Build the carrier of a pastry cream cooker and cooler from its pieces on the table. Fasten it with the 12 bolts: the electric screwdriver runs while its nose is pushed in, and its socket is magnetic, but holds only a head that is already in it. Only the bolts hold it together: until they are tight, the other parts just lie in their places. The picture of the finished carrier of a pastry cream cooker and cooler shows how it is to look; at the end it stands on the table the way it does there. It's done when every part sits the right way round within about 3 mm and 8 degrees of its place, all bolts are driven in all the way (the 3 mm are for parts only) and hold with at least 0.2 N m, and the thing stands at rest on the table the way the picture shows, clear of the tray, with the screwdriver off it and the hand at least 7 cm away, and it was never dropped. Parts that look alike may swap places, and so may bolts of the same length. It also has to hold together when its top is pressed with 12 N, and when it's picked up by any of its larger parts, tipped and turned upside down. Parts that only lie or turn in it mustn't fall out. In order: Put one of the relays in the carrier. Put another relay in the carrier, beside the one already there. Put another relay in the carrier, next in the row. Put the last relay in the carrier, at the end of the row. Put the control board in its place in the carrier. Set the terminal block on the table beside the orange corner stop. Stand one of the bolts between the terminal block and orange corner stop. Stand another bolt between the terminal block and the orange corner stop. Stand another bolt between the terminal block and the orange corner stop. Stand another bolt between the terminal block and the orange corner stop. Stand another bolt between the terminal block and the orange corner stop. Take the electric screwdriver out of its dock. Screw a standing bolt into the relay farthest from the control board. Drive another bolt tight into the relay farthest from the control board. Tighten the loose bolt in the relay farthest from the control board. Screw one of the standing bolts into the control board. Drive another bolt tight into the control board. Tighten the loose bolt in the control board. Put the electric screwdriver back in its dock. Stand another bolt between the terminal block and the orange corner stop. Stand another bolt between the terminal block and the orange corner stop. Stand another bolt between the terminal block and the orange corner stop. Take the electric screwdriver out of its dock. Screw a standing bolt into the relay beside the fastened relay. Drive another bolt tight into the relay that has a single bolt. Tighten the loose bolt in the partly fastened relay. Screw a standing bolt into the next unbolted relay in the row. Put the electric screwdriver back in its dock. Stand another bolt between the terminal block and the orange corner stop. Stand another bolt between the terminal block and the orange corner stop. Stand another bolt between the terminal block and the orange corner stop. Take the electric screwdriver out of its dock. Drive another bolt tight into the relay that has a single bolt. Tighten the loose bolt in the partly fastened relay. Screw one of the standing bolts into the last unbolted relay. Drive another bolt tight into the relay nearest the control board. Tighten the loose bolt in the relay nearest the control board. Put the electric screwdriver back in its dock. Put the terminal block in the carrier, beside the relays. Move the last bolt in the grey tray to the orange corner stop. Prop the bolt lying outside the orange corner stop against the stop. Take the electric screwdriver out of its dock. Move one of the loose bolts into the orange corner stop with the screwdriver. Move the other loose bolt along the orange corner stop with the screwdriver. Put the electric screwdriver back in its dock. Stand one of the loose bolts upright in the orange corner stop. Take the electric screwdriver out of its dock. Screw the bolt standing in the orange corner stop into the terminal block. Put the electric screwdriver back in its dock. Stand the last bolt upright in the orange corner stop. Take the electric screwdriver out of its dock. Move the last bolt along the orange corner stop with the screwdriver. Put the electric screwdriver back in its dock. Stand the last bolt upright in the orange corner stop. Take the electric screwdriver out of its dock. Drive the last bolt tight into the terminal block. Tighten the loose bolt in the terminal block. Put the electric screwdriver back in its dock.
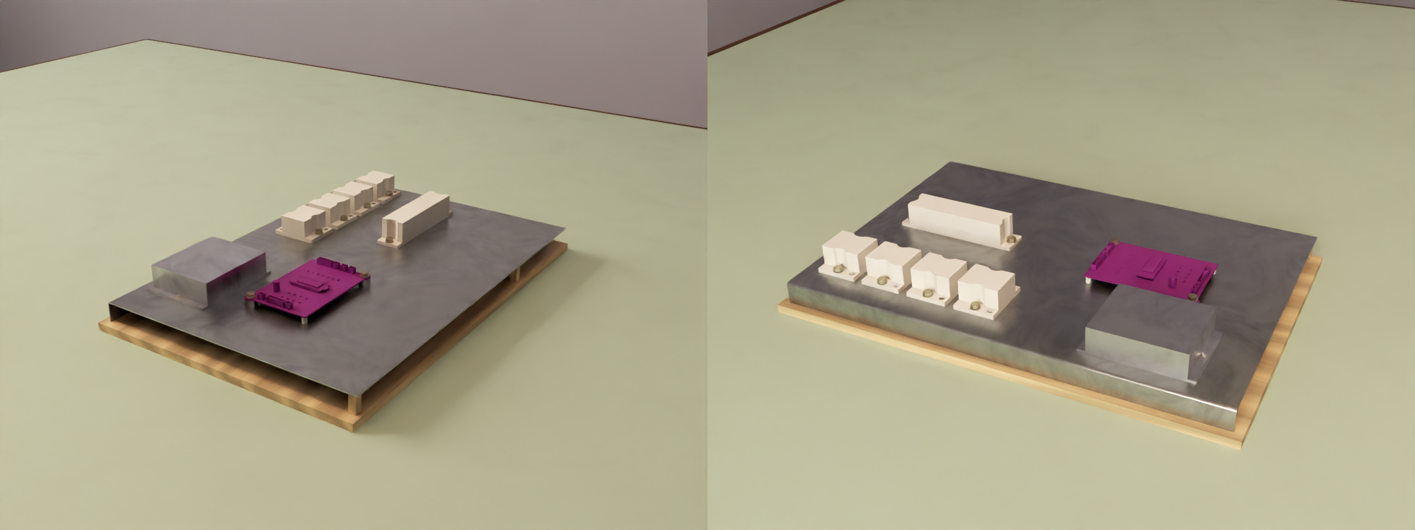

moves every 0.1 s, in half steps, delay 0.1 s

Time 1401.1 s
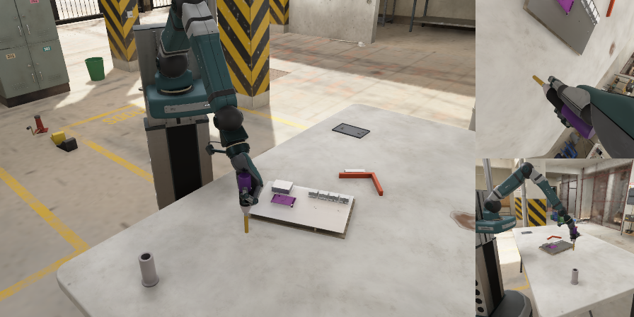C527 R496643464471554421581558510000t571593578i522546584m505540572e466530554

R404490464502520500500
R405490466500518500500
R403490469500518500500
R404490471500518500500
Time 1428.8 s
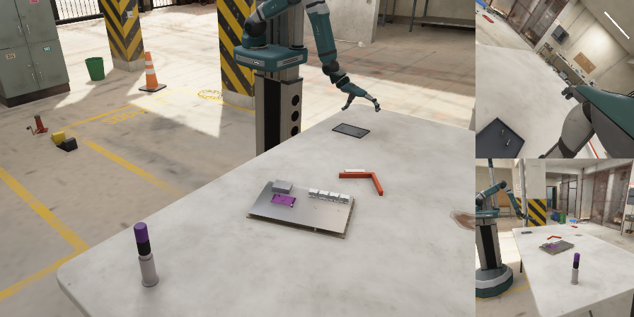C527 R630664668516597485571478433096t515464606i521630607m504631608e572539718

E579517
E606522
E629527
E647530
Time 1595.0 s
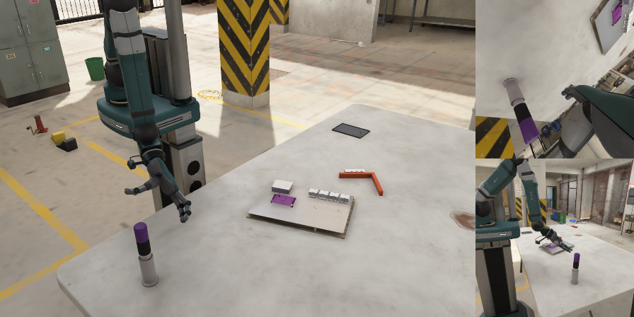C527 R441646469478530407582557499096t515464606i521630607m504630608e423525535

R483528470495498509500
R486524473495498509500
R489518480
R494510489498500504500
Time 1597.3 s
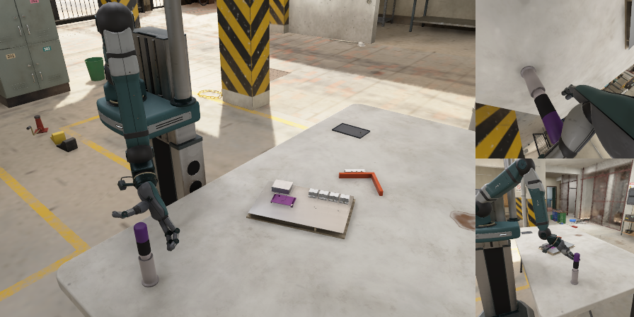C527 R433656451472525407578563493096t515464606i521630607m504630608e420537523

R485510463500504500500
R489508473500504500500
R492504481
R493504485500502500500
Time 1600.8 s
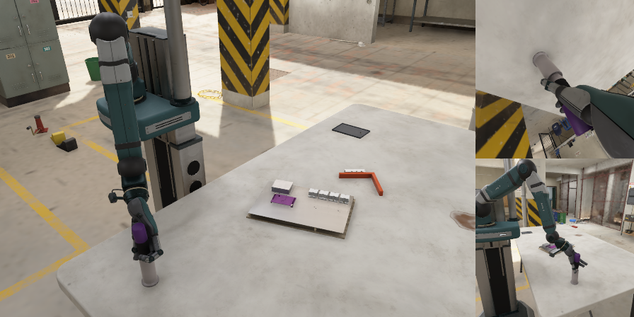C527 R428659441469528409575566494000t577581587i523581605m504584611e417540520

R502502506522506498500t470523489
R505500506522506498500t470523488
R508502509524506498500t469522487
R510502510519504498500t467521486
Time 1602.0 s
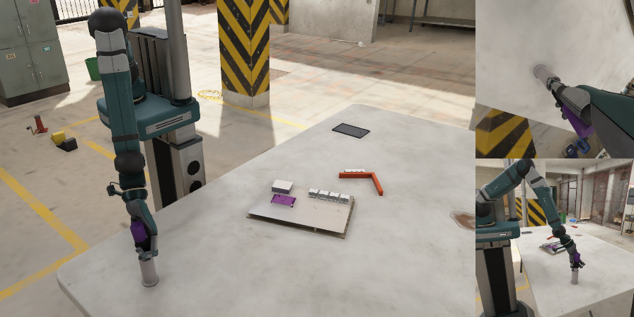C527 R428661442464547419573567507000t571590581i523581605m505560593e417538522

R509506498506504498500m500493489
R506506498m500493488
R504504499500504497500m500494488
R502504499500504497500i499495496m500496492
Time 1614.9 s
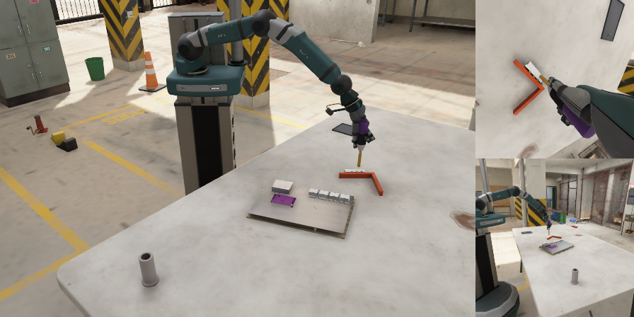C527 R616656575535550421541568561000t570593579i522555587m505544573e523560632

hold
hold
hold
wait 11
R504500498
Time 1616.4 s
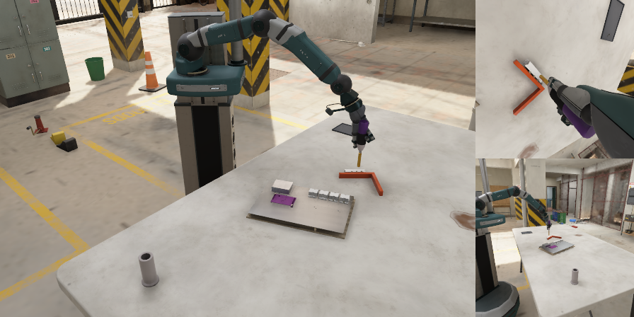C527 R616656575535550421541568561000t570593579i522555587m505544573e523560632

R512502488
R516506480502502502500
R521506476
R519506478500502500500
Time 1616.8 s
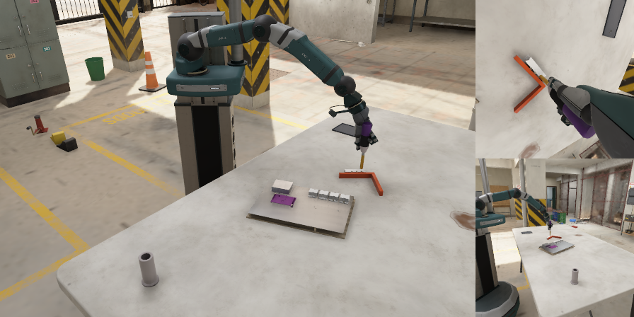C527 R618657572533551421541568561000t570593579i522555587m505544573e524564631

R512506486
R506506494
R502506500
R500504502
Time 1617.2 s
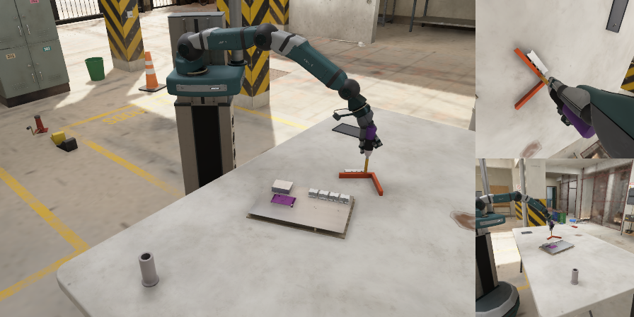C527 R621659568533551420542568561000t570593579i522555587m505544573e525571629

R498502502
R498502502
R500500502
hold
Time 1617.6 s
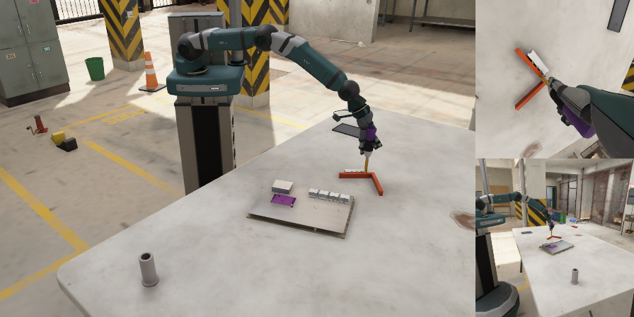C527 R621660568533551420542568560000t570593579i522555587m505544573e525572629

Rm500500494
Ri500497495
hold
hold
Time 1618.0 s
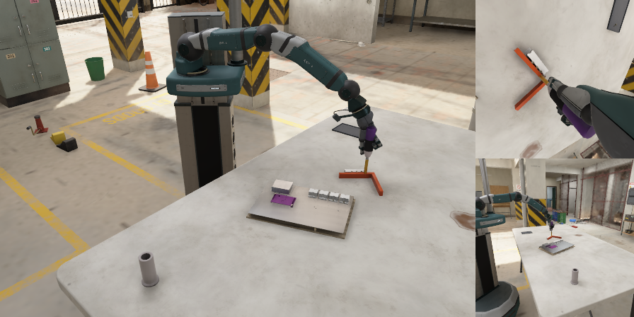C527 R621660568533551420542568561000t571592579i522555587m505544573e525572629

hold
hold
hold
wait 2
R498496500
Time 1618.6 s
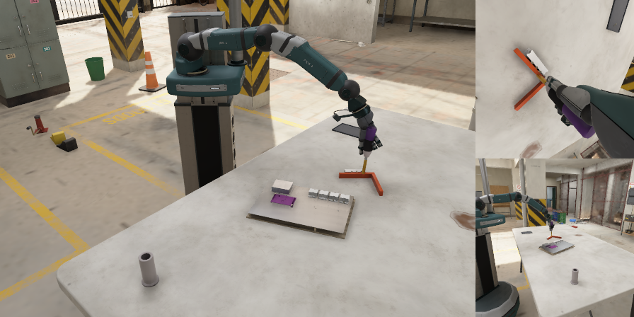C527 R621660569533551420542568561000t573591579i522555587m505544573e525572629

R498490500
R496486502
R494486506
R488488516
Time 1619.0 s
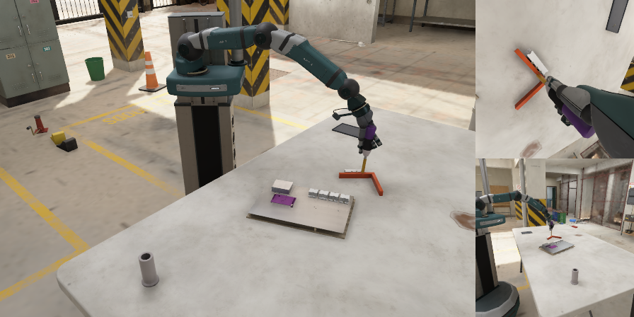C527 R620658569533551420542568561000t573590579i522555587m505544573e524570630

R479488524
R477488527500498500500
R479490526
R486494518
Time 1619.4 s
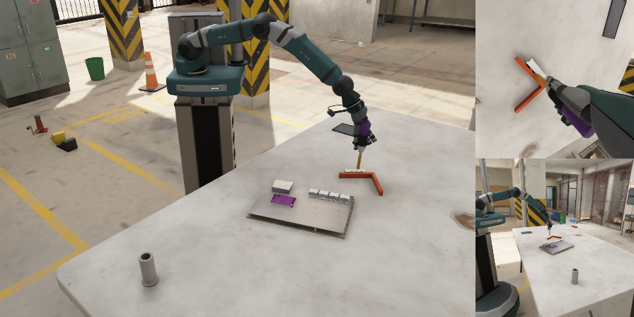C527 R616656574534550421541568561000t573590579i522555587m505544573e523560632

R494496508502500502500
hold
hold
hold
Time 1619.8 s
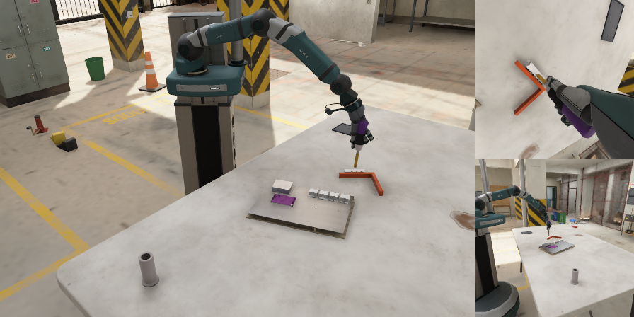C527 R615656575534551421541568561000t573590579i522555587m505544573e522559632

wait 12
R500498502502502496500
R502498502504510490500
R502498500504512488500
R502498502502506492500
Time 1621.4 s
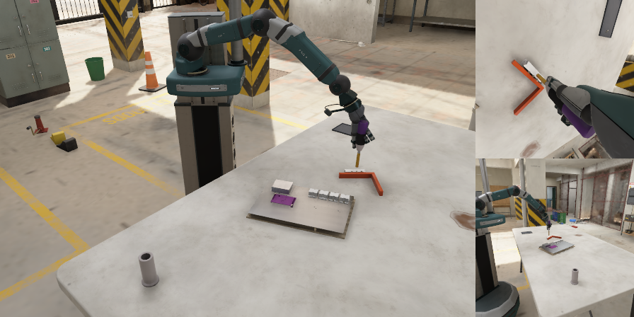C527 R615656575533550420547565560000t573590579i522555587m505544573e522559632

hold
R500496502
hold
R500498502
hold
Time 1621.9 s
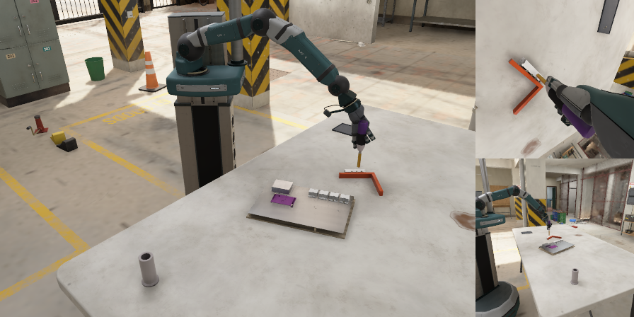C527 R615656574533550420549564559000t573590579i522555587m505544573e522559632

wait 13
R502500500
R506502496
R508502494502502500500
R506504494
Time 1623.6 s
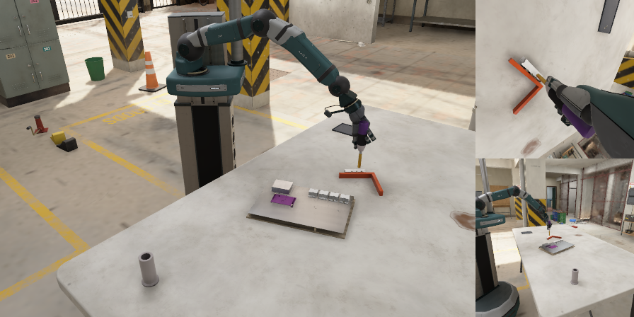C527 R616656573533550420549564559000t573590579i522555587m505544573e523561631

R506504496
R506504496
R504504498
R500506502
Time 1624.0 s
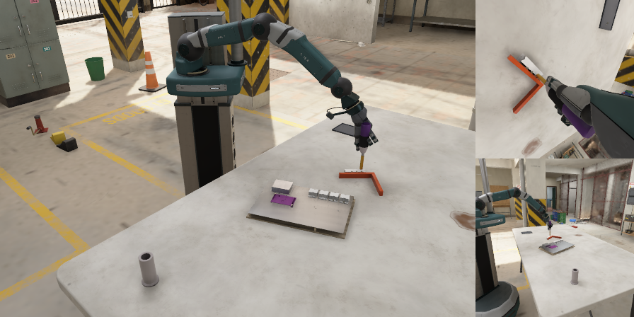C527 R617658572532550419550563559000t573590579i522555587m505544573e523563631

R500502502
R500502502
hold
R500500502
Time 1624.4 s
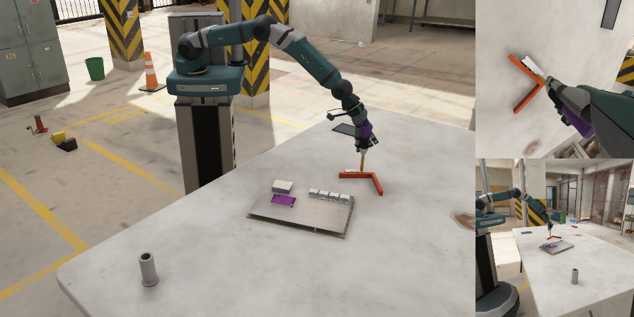C527 R617659572532550419550563559000t573590579i522555586m505544573e523564631

hold
hold
hold
hold
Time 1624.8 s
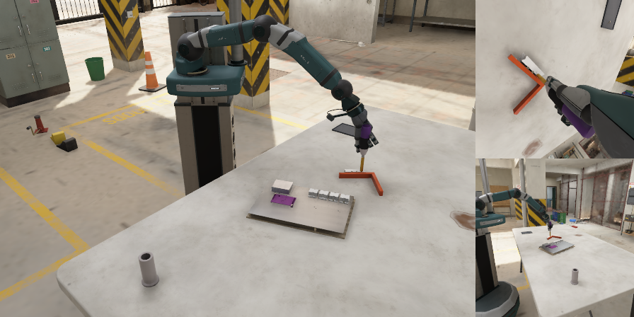C527 R617659572532550419550563559000t573590579i522555586m505544573e523564631

hold
hold
hold
hold
hold
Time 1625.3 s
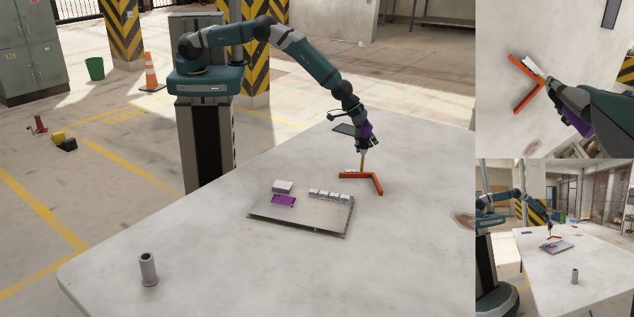C527 R617659572532550419550563559000t573590579i522555586m505544573e523564631

hold
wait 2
R502500502
hold
hold
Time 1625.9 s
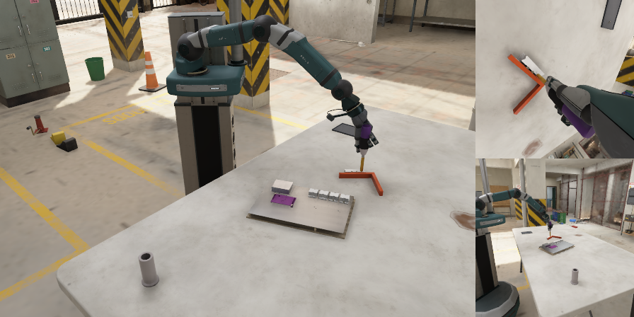C527 R618659572532550419550563559000t574590579i522555586m505544573e524564631

hold
hold
hold
hold
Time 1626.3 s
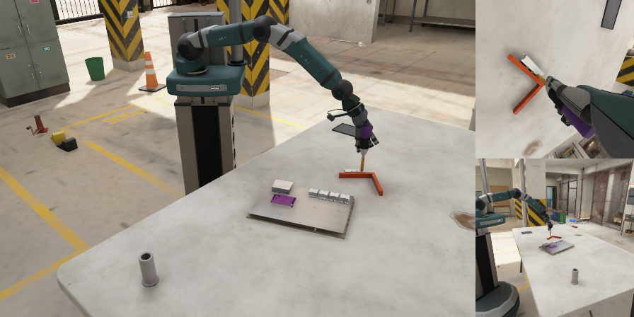C527 R618659572532550419550563559000t573590579i522555586m505544573e524565631

hold
hold
hold
hold
hold
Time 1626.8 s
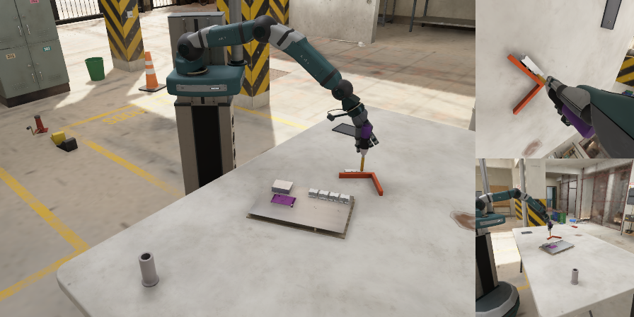C527 R618659572532550420550563559000t573590579i522555586m505543573e524564631

hold
R498500500
R496500500
R494500500
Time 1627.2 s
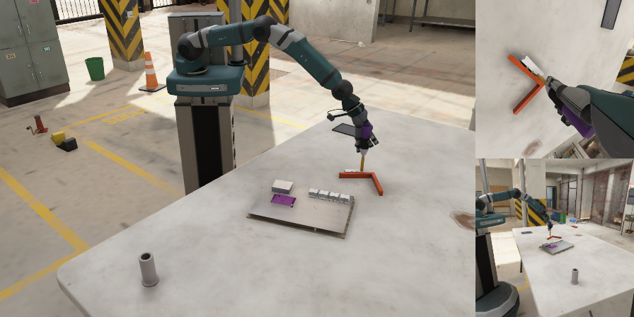C527 R618659572532550420550563559000t573590579i522555586m505543573e524564631

R496500498
R500502498
R506502498
R508502496
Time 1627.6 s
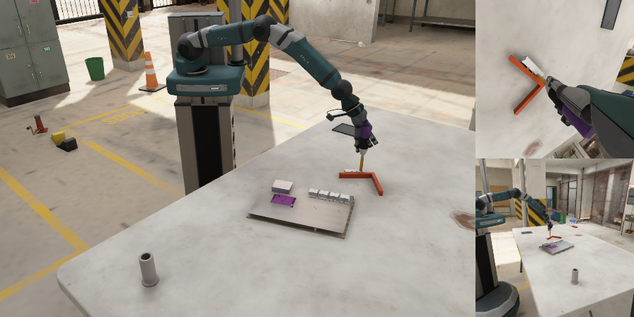C527 R618659572532550420550563559000t574590579i522555586m505543573e524565631

hold
R500500498
R494500498
R490500498i500497495
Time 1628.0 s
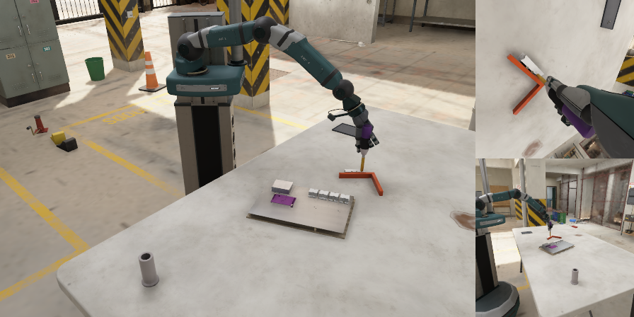C527 R618659572532551420550563559000t573590579i522555586m505543573e524565631

hold
R498500498
R506500496m500501494
R508500496
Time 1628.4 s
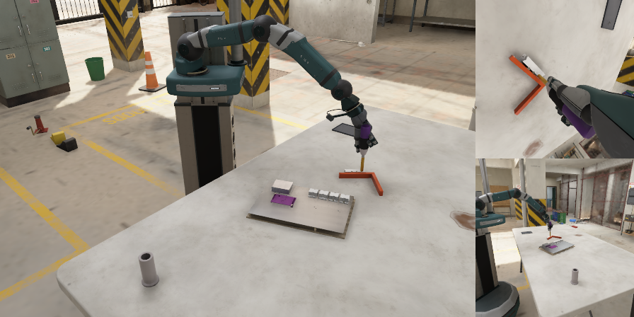C527 R618659571532550420550563559000t572592579i522554586m505543573e524565630

R506502498
R500500498500500498500
R494500498
R492500498i500497495
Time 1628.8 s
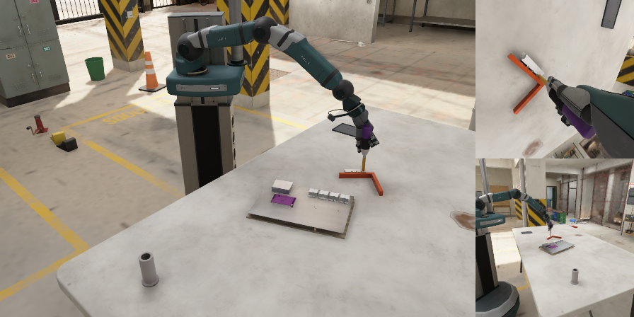C527 R618659571531550420550563559000t571592579i522554586m505543573e524566630

hold
hold
R504500498
R506500496
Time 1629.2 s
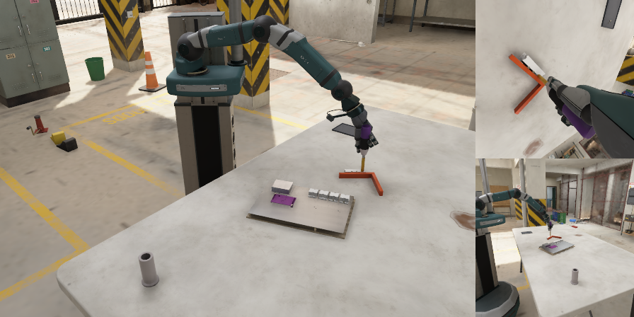C527 R618659571532550419550563559000t572592579i522554586m505543573e524565630

hold
hold
R496500498
R494500498
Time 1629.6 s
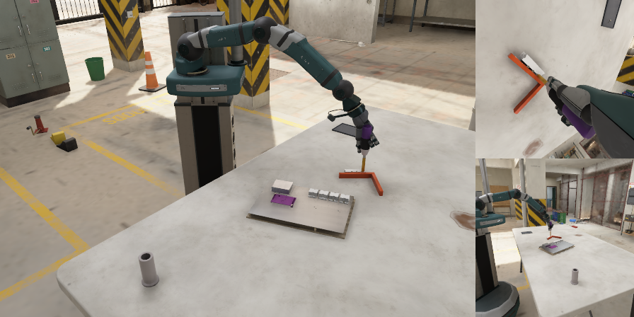C527 R618659571531550419550563559000t572592579i522554586m505543573e524566630

hold
R500500498500500500500
R500500496
hold
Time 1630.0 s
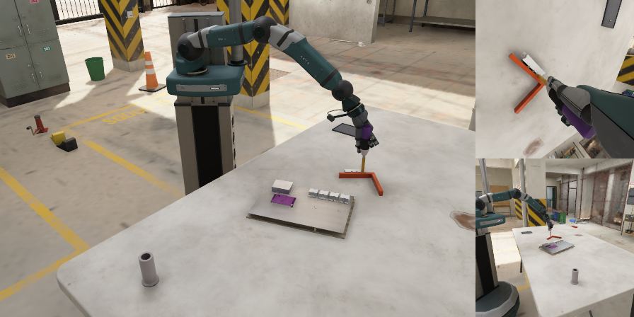C527 R618659571531550419550563559000t572592579i522554586m505543573e523565630

R500500496
hold
hold
hold
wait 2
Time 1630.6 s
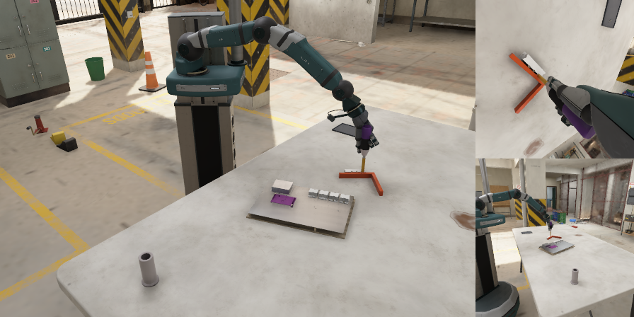C527 R618659570531550419550563559000t572592579i522554586m505543573e524565630

hold
hold
hold
hold
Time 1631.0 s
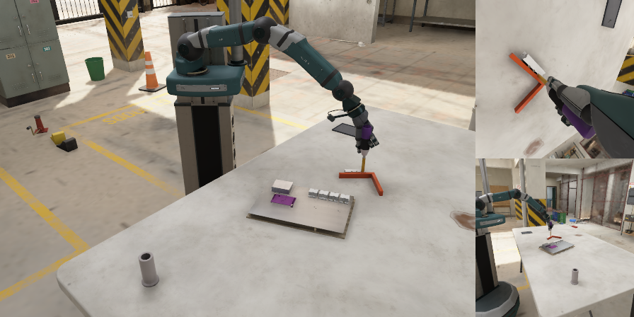C527 R618659570531550419550563559000t572592579i522554586m505543573e524565630

hold
hold
hold
hold
